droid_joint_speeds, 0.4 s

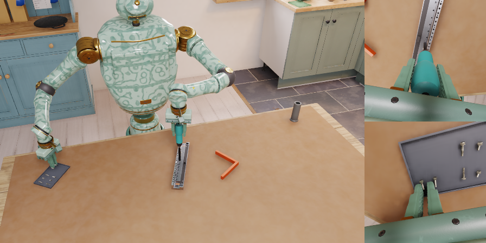R joints -13 50 9 101 82 -101 -21, 307 -495 15, 0 0 -100, 82 -57 1, 9. L joints 76 27 -76 101 114 -120 91, 459 99 190, 0 0 -100, -35 -94 0, 37. Torso joints 345. Base. Camera 1577 -175 1108, -78 20 -60, 26 97 -1

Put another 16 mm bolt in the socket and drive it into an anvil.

[-0.01, 0.00, 0.01, 0.00, 0.00, 0.00, 0.00, 0.90, 0.00, 0.00, 0.00, 0.00, 0.00, 0.00, 0.00, 0.75, 0.000, 0.000, 0.000, 0.000]
